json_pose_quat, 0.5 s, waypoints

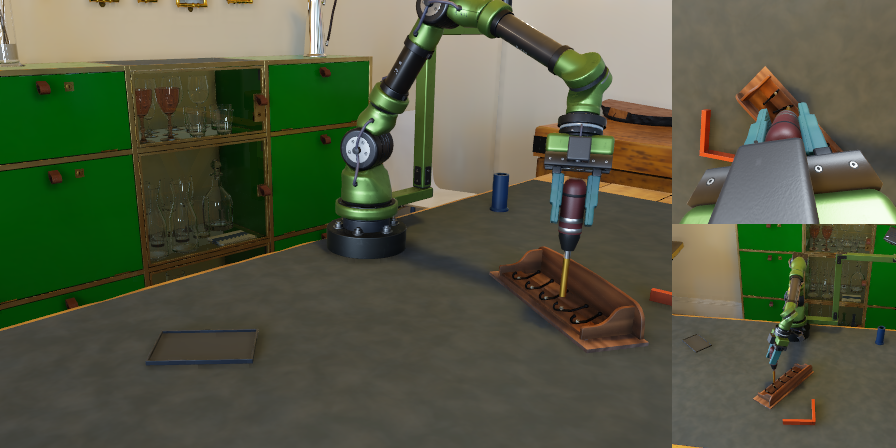R 473 -37 172, 16 -33 -93, -89 -45 0, 38. Camera 920 -933 443, -71 65 -29, 68 74 0
{"arm": {"position": [0.473, -0.037, 0.172], "rotation": [0.100, 0.837, -0.515, 0.158], "gripper": 0.038}}

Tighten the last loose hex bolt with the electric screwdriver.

{"arm": {"position": [0.485, -0.035, 0.172], "rotation": [0.100, 0.836, -0.515, 0.159], "gripper": 0.000}}
